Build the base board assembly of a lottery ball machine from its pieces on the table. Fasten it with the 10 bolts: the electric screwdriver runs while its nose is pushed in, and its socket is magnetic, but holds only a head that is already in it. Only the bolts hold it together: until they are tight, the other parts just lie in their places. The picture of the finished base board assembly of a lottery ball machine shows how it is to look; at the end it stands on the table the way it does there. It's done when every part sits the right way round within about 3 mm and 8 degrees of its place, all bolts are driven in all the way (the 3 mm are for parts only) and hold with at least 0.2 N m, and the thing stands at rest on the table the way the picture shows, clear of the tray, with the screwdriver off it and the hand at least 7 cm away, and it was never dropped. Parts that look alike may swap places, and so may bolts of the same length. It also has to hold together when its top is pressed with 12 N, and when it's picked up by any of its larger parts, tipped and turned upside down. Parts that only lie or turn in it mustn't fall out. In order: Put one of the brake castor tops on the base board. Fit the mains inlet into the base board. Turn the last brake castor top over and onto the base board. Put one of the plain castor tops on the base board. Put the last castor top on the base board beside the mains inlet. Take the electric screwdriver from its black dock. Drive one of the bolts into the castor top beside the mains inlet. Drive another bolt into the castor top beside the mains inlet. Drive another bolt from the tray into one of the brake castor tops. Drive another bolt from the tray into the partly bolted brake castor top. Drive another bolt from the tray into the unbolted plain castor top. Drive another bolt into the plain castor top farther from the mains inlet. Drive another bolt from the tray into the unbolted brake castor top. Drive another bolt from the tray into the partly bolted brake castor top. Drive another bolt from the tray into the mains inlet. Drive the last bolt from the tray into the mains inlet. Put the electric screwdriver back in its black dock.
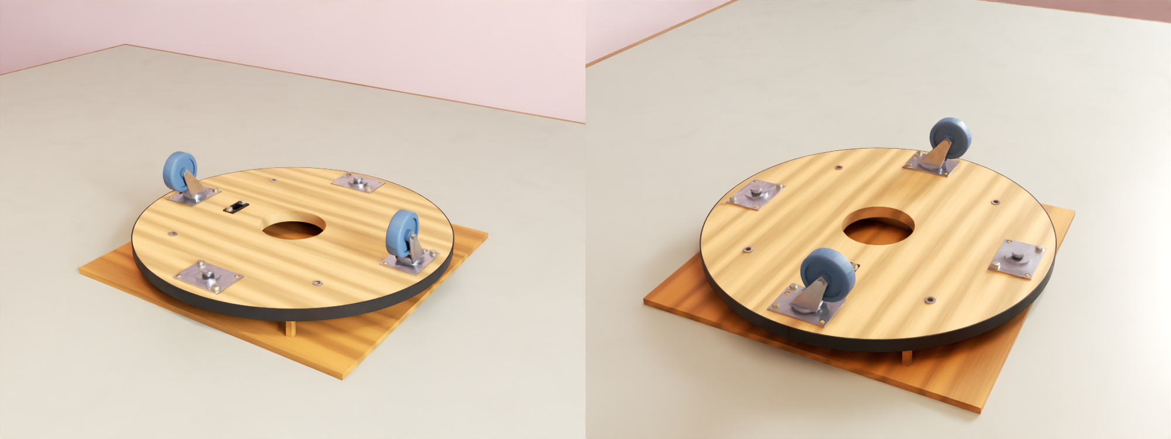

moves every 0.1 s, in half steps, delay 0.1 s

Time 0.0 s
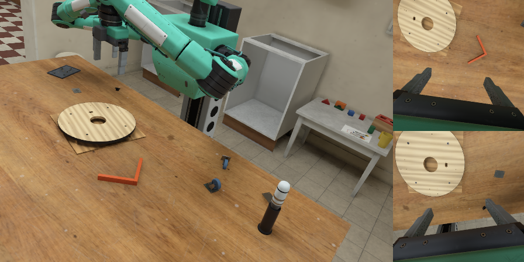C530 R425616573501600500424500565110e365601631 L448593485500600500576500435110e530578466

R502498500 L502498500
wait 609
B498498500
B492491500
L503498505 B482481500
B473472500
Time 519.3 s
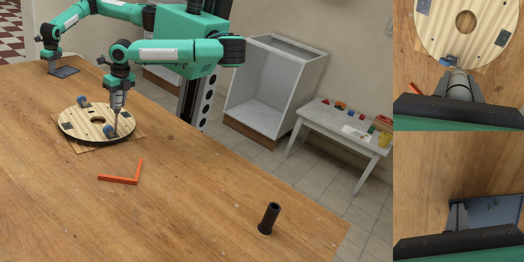C530 R343683644501600500528500596002e369607731 L451645516500600501565500576035e543571513

L502508500
L502510500
hold
L502508500
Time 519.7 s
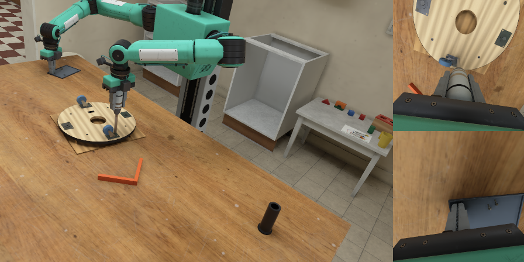C530 R343683644501600500528500596002e369607731 L451646516500600501565500576035e543572513

hold
hold
hold
L502508498
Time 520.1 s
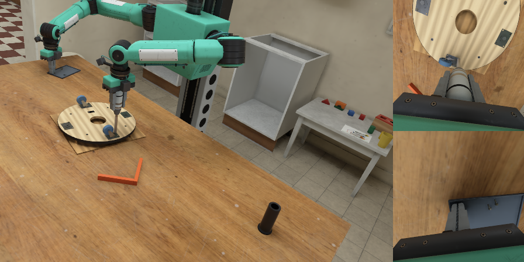C530 R343683644501600500528500596002e369607731 L451646516500600501565500576035e543572513

hold
hold
hold
hold
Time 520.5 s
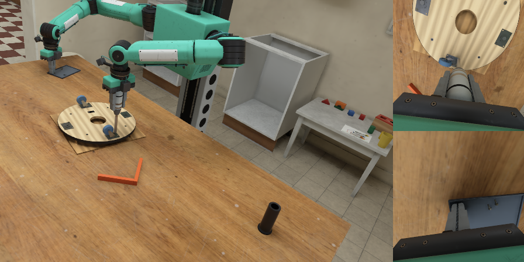C530 R343683644501600500528500596002e369607731 L451646516500600501565499576035e543572513

hold
hold
hold
L502508500
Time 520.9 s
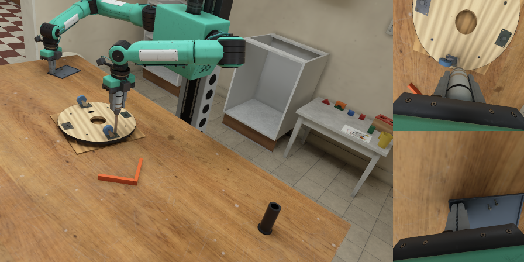C530 R343683644501600500528500596002e369607731 L451646516500600501565499576035e543572513

hold
hold
hold
hold
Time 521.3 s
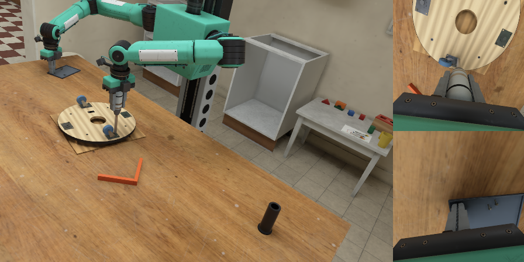C530 R343683644501600500528500596002e369607731 L451646516500600501565499576035e543572513

L504508501
hold
hold
L502508498
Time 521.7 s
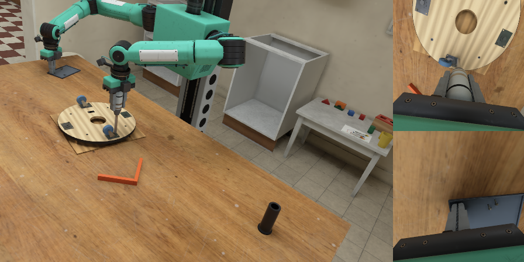C530 R343683644501600500528500596002e369607731 L451647516499600501565500576035e543572513

hold
hold
hold
hold
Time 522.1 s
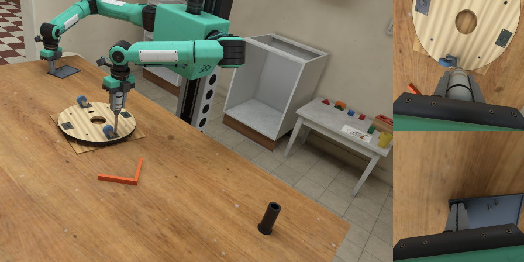C530 R343683644501600500528500596002e369607731 L451647516499600501565499576035e543572513

hold
hold
L502508500
hold
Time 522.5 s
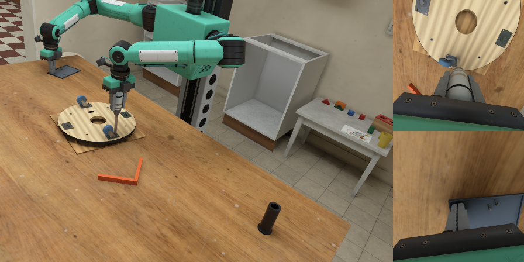C530 R343683644501600500528500596002e369607731 L451647516499600501565499576035e543572513

hold
hold
hold
hold
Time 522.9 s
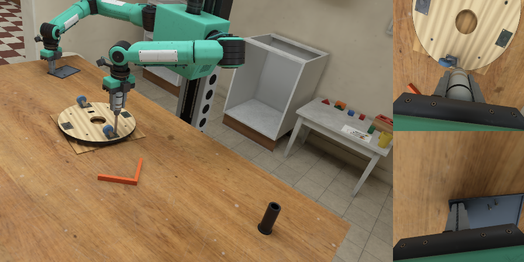C530 R343683644501600500528500596002e369607731 L451647516500600501565500576035e543572513

hold
hold
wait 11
R502498502 L502506500
R502486500 L502494500
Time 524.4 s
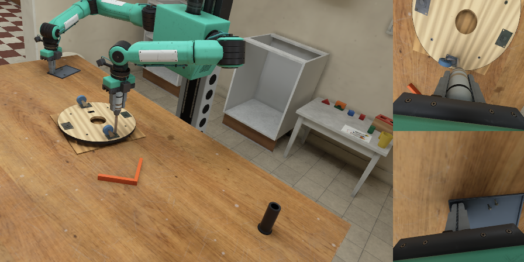C530 R343683644501600500528500596002e369607731 L451647516500600501565499576035e543572513

R505472497 L501478504
R521460486498502500500 L500462518501496504500
R544456475495504495500 L498444538505492507500e509474506
R568458461492506490500 L496448565512482513500
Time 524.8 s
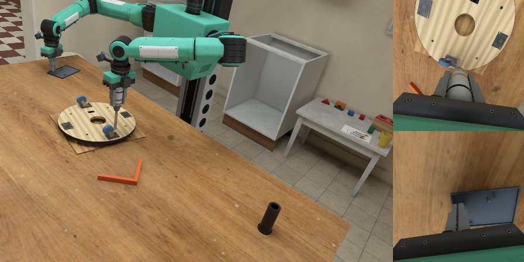C530 R345677641502600499529501596002e369606731 L451641518498600502563500577035e544571513

R581466448489510485500 L489458588517474518500
R588476441488512481500 L489468600522468519500
R591480438484514478500 L488476606528464520500e516498499
R593482438483514476500 L485482609530464521500
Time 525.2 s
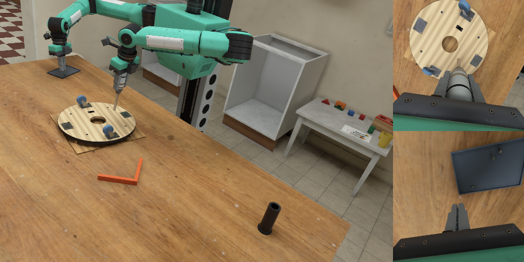C530 R363671630513599490536505593002e368606728 L448633538484598513547496588035e548567514

R593480440483514476500 L484482611531464519500
R593482438483516474500 L485484609531468517500
R593486438484516472500 L485488601530472515500e494502501
R593486438486516470500 L486498585524478511500
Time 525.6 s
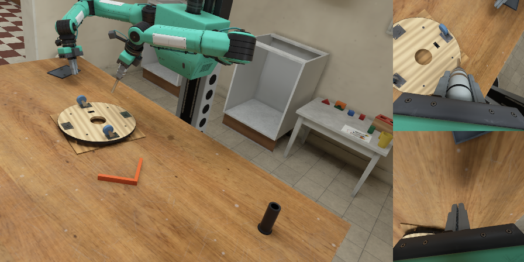C530 R383667616529593476548508587002e366608724 L445630561466590528525480595035e550567514

R593486440486514470500 L488506567517486506500
R591486438485514472500 L489512543509492504500
R591488436487514473500e490520453 L491514523505496503500
R589490437489512475500 L496510507
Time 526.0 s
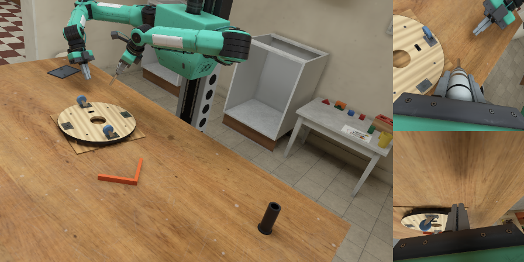C530 R402664603544582463559505581002e364612716 L442632574460585534516470594035e546567514

R586490441490508479500 L502502500
R576494451493506484500 L504496501
R564498460494506489500
R545504473495504493500
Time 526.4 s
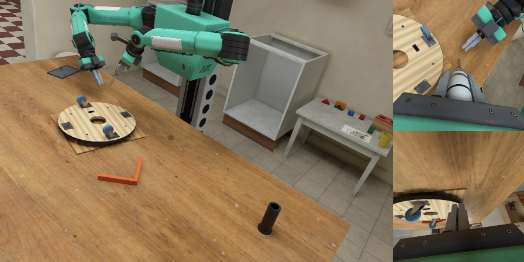C530 R419663591553573456564500577002e362617705 L441633574459585534516470594035e545568514

R526508483
R512506492498500498500
R504502499
hold
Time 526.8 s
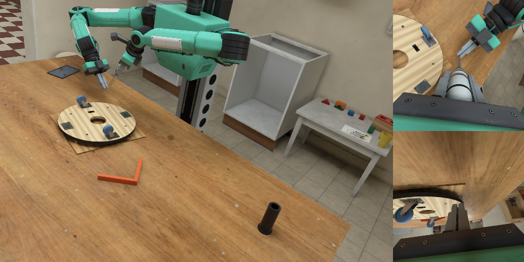C530 R424664587554570454565499576002e362620700 L441633574460585534516470594035e545568514

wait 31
L502498502
L495502503e488498499
L491508506
R502500500 L488514510502500502500
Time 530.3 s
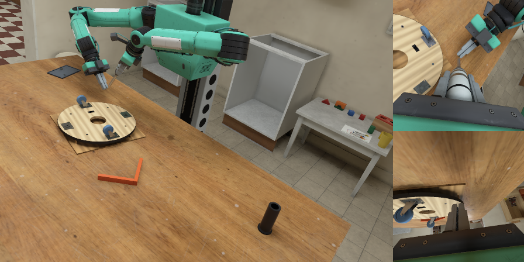C530 R424664587554570454565499576002e362619700 L441634574460585534516470594035e544568514

L488516510
R502496500 L492510507
L497506505
L499500504
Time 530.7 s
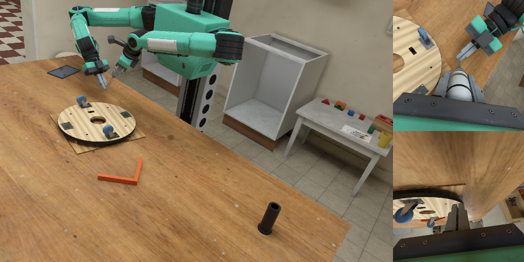C530 R424665587554570454565499576002e362619700 L438637576459584535516469594035e540569514

L499498504
L500498500
L500500498
R504496501500500500500 L504500499
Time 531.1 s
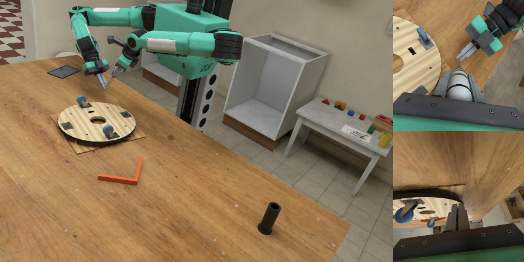C530 R424665587554570454565499576002e362619700 L437637576459584535516469594035e540569514

L505500503
L501498504
R502496500 L497496503
L498498502
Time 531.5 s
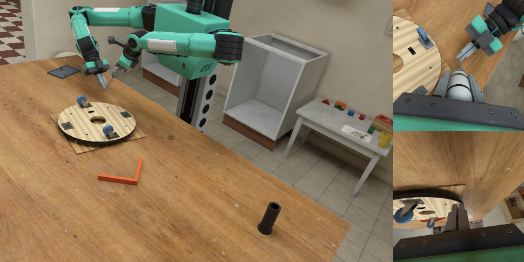C530 R424665587554571454565499576002e362619700 L438638576459584535516469594035e540569514

L502502498500504502500
L502502498489526512500
L500502502475552521500
L497500503467564528500e493520496
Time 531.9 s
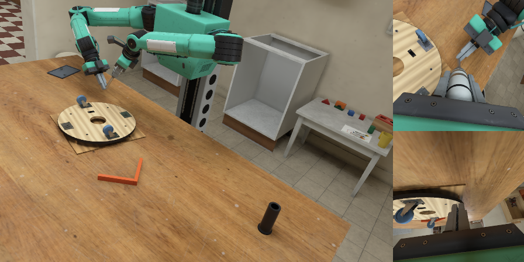C530 R424665587554571454565499576002e362619700 L437638576459584536525473593035e540571514

L498500502467568530500
L500500500467568530500
L500500500467568530500
L500500500467568530500
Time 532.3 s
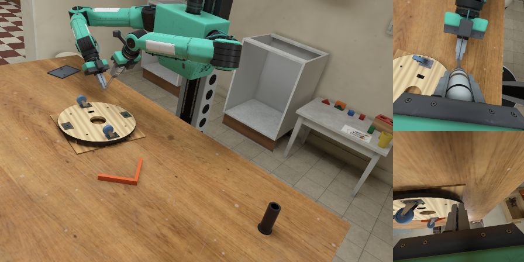C530 R424664587554571454565499576002e362619700 L437638576459584536570504571035e540576512

L498498500468564526500e495518497
L500498500485530513500
L502498502502492498500
L502500500507484495500
